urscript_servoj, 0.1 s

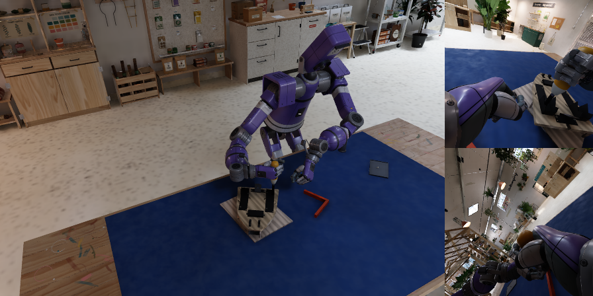R joints 28 50 19 69 139 -90 0, 414 -384 229, -16 99 3, 99 16 4, 0, tips 36 63 103, 20 36 70, 6 34 70, -9 32 64. L joints 88 -10 -85 72 43 -41 88, 435 -340 110, -33 -65 -69, -94 32 14, 0, tips 35 -65 102, 21 -42 64, 5 -40 64, -10 -38 58. Torso joints 409. Base. Camera 1391 -1126 1104, -77 34 -54, 44 90 -5
servoj([0.4965, 0.8764, 0.3321, 1.2025, 2.4317, -1.5786, -0.0002]) # right
rq_move(255) # right
set_thumb([0.036, 0.063, 0.103]) # right
set_index([0.020, 0.036, 0.070]) # right
set_middle([0.006, 0.034, 0.070]) # right
set_ring([-0.009, 0.032, 0.064]) # right
servoj([1.5350, -0.1728, -1.4867, 1.2593, 0.7516, -0.7235, 1.5368]) # left
rq_move(255) # left
set_thumb([0.035, -0.065, 0.102]) # left
set_index([0.021, -0.042, 0.064]) # left
set_middle([0.005, -0.040, 0.064]) # left
set_ring([-0.010, -0.038, 0.058]) # left
set_torso([0.409])
set_base([0.000, 0.000, 0.0000])

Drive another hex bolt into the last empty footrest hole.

servoj([0.4997, 0.8727, 0.3271, 1.1929, 2.4296, -1.5829, -0.0047]) # right
set_thumb([0.034, 0.066, 0.101]) # right
set_index([0.021, 0.044, 0.057]) # right
set_middle([0.005, 0.044, 0.062]) # right
set_ring([-0.010, 0.041, 0.053]) # right
servoj([1.5357, -0.1743, -1.4865, 1.2569, 0.7526, -0.7235, 1.5359]) # left
set_index([0.021, -0.042, 0.065]) # left
set_ring([-0.010, -0.038, 0.059]) # left
